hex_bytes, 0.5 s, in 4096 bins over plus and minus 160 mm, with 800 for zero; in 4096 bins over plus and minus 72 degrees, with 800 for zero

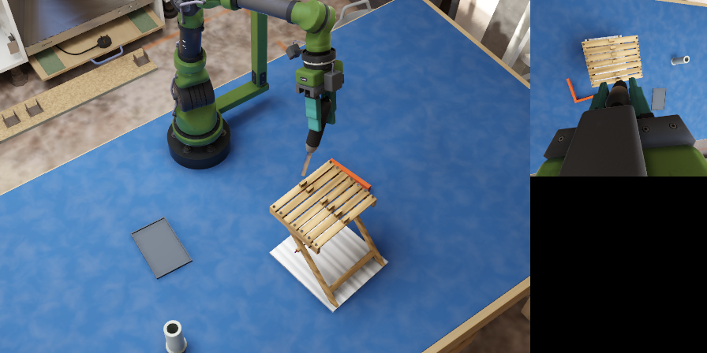R 121 1200 1009, 8 89 -44, -70 -27 -66, 34. Camera 1605, 0 81 59, 100 0 0

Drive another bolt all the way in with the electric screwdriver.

7F4633800937804881FEB
